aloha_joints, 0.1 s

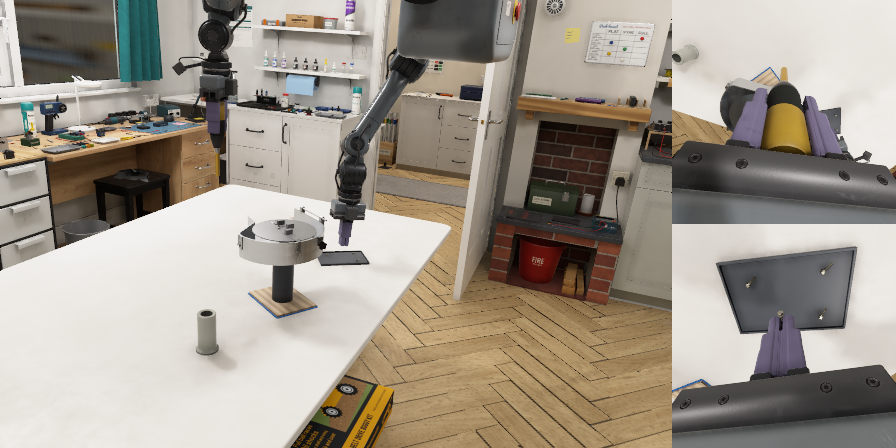R joints 47 43 -113 78 -28 -17 -11, 327 -291 63, 3 8 -100, -76 -65 -8, 2. L joints 96 4 -114 70 -70 13 -9, 548 27 417, 0 0 -100, 25 -97 0, 36. Torso joints 688. Base. Camera -238 1133 652, 36 -87 -33, -91 -40 6
[1.669, 0.077, -1.984, 1.221, -1.224, 0.234, -0.154, 0.38, 0.828, 0.751, -1.970, 1.370, -0.487, -0.295, -0.187, 0.02, 0.688, 0.000, 0.000, 0.000]

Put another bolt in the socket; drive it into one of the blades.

[1.670, 0.077, -1.983, 1.221, -1.225, 0.235, -0.154, 0.29, 0.902, 0.831, -1.996, 1.494, -0.418, -0.217, -0.400, 0.00, 0.688, 0.000, 0.000, 0.000]
